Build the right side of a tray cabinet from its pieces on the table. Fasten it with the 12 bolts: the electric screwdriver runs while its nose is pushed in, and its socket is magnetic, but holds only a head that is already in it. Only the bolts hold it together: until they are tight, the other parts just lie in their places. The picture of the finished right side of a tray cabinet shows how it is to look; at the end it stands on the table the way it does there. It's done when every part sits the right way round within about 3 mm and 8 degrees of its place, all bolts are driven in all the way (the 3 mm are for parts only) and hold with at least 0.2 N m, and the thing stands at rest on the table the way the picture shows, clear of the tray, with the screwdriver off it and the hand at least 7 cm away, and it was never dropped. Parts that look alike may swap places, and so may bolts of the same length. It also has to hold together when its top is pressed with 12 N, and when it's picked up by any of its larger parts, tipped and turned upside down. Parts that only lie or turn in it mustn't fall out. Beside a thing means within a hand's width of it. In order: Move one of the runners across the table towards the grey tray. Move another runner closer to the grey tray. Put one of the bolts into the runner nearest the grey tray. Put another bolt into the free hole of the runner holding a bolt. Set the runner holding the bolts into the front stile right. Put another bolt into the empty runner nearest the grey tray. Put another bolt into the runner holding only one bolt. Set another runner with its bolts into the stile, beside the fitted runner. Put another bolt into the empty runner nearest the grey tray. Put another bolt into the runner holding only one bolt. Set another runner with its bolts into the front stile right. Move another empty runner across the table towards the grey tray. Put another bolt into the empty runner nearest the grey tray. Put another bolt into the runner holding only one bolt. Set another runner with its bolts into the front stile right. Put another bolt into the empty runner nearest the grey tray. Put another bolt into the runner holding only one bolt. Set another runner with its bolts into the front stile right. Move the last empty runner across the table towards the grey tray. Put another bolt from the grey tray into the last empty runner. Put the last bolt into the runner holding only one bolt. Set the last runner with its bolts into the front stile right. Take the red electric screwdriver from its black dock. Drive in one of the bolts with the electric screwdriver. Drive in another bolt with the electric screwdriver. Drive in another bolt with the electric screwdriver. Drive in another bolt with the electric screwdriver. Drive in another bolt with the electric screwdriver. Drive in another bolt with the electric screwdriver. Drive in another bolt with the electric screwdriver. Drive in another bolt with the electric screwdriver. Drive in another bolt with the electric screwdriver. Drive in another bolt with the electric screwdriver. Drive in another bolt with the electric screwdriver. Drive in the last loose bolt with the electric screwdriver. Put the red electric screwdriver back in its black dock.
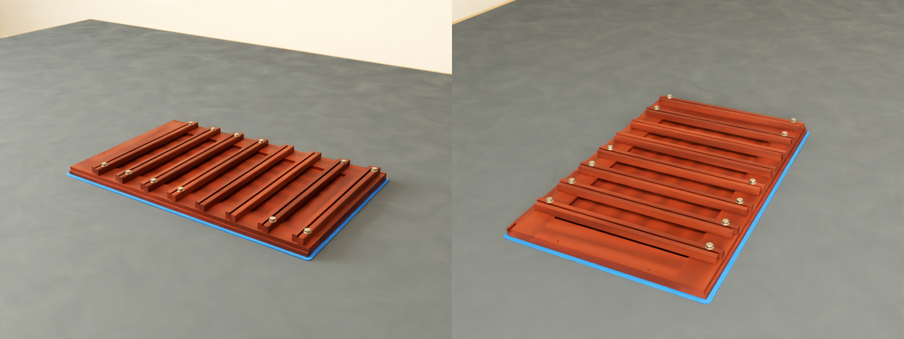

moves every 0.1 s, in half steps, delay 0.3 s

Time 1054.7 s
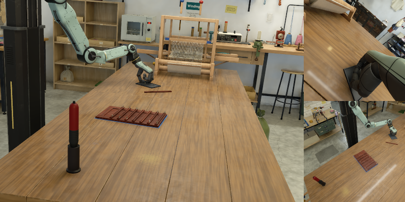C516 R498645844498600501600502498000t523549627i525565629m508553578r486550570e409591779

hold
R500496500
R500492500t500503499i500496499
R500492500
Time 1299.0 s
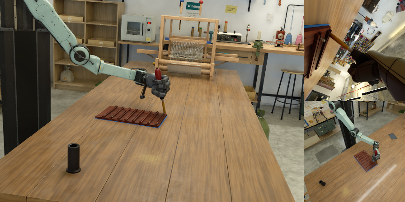C516 R515609655488503401598483488000t544578622i527550578m507549578r487543574e412578697

R500488500
R500488497i501504488
R501484499503500503500
R503482500504500510500
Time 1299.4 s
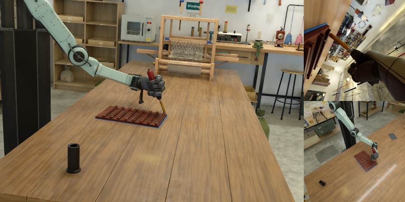C516 R511609657488499401594468489000t544578622i527551578m507549578r487543574e411579698

R506482497508500520500
R510486496511500526500
R511490495511498529500
R513494496512498530500r500507489
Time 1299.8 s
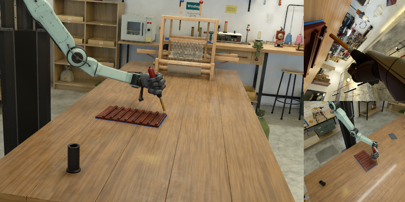C516 R511605656488499401596474488000t544578622i527550578m507549578r487543574e408581697

R513496496512500530500
R513496496511500526500
R509498497508500520500i501504488
R504498499507498513500t498506496
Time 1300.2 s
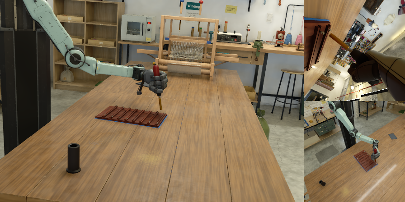C516 R514604655488504401599498488000t544578622i527550578m507549578r487543574e409581696

hold
hold
hold
Rr499507489
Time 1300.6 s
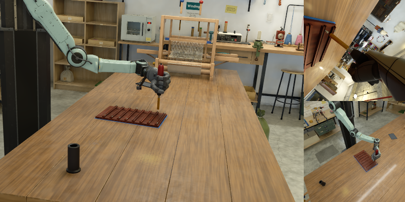C516 R516604655488506401599512489000t544578622i527550578m507549578r487543574e410580696

hold
Ri502504488
hold
Rm501501496
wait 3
Ri501504489
R500500500m500501495
R500508500
R501514501
R500514503m499501495
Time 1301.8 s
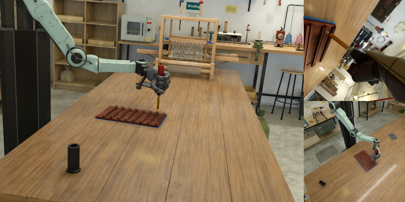C516 R516604655488506401599512489000t544578622i528550578m508549578r487543574e410581696

hold
hold
R500502500
Ri500504488
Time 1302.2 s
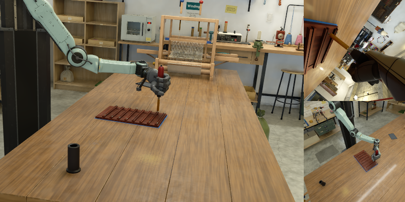C516 R516606655488506401599511489000t544578622i527550578m507549578r487543574e410580696

R500498500
R500498500503500500500
R499500499
R499502499m500501495
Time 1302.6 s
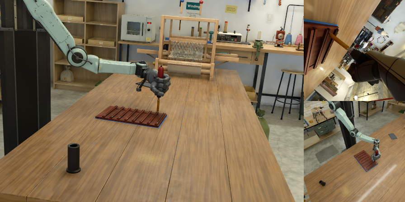C516 R516607655488506401599512489000t544578622i527550578m507549578r487543574e410580696

R499504496
R499506496i501504488
R500508497m501501495
R500510497
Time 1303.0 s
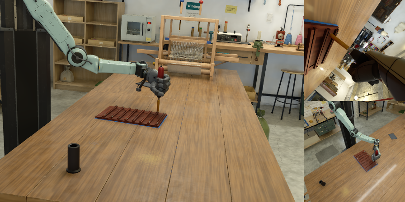C516 R516607655488507401599512489000t544578622i527551578m507549578r487543574e410580696

R499508499
hold
hold
Rt498506497
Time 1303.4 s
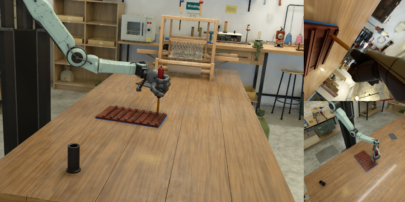C516 R516608654488508401599512489000t544578622i527550578m507549578r487543574e410580696

hold
Ri502504488
hold
R500506500t497506495
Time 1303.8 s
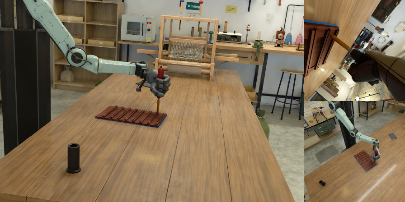C516 R516608654488509401599512489000t544578622i527551578m507549578r487543574e410580696

hold
Rm500502495
hold
R497506500
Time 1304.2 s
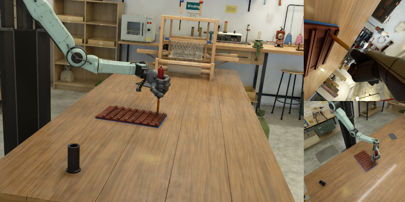C516 R516608654488508401599512489000t544578622i527550578m507549578r487543574e410580696

hold
hold
R500506500i501504489
hold
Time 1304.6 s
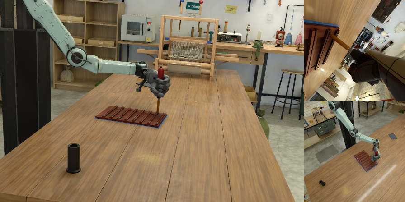C516 R516608654488508401599512489000t544578622i527550578m507549578r487543574e410580696

hold
Rm499501495
hold
R499506501
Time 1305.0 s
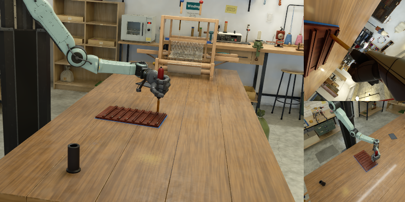C516 R516608654488508401599512489000t544578622i527550578m507549578r487543574e410580696

hold
hold
Rm500501495
hold
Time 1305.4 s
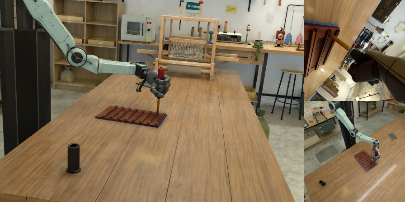C516 R516609654488508401599512489000t544578622i527550578m506549578r487543574e410580696

hold
Rm501501495
hold
R499506501
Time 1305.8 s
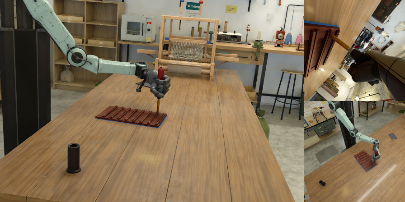C516 R516609654488508401599512489000t544578622i527550578m507549578r487543574e410580696

hold
hold
R500506500
hold
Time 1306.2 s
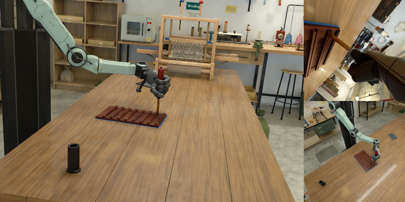C516 R516609654488508401599512489000t544578622i527550578m507549578r487543574e410580696

Ri500504488
hold
hold
R497506500m500501495
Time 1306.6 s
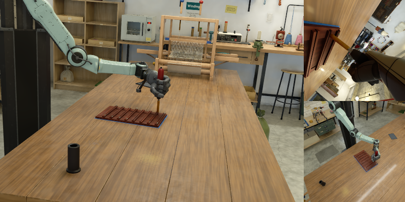C516 R516609654488508401599512489000t544578622i527550578m507549578r487543574e411580696

Ri501504488
hold
hold
hold
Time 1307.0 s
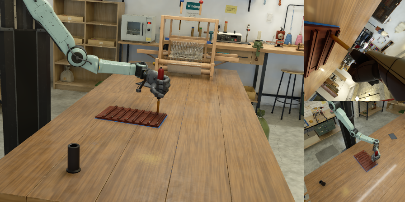C516 R516609654488508401599512489000t544578622i527551578m507549578r487543574e410580696

hold
hold
hold
R500506500i502504488r500507489
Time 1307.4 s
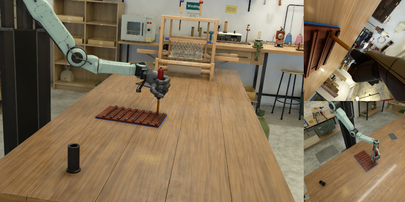C516 R516609654488508401599512489000t544578622i527551578m507549578r487543574e410580696

hold
hold
Rt498506496
hold
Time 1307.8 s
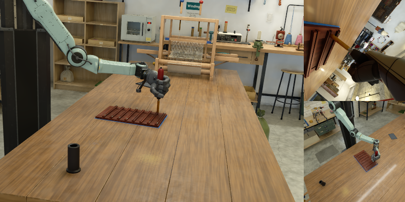C516 R516609654488508401599512489000t544578622i527551578m507549578r487543574e411580696

hold
hold
hold
hold
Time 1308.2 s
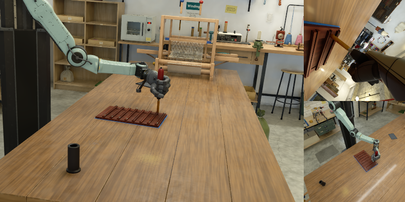C516 R516609654488508401599512489000t544578622i527551578m507549578r487543574e411580696

Ri501504488
hold
hold
hold
hold
hold
hold
Rr499506488
hold
Rm499501495
hold
hold
hold
Rm500501495
hold
Rt498507495
hold
Rm501501495
hold
Rr500507489
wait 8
Rm500501494r499507489
hold
Rt497506496
R499500501
R494496506497500497500
R480496511492500483500i500504488
R464496515488502470500
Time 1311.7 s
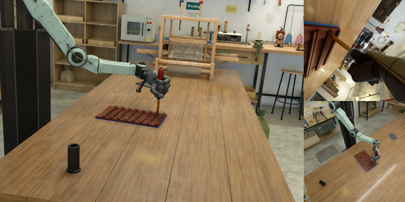C516 R516609654488508401599512489000t544578622i527551578m507548578r487543574e410580696

R456498517487500463500
R454500516488500462500
R457504516490500463500i501504488
R463506513490502466500m500502495
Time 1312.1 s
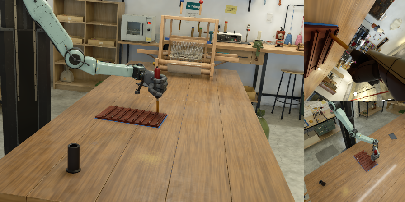C516 R511608656489505401599496489000t544578622i527551578m507548578r487543574e404584696

R477500508495502480500
R491494503
R499490499
R499488499
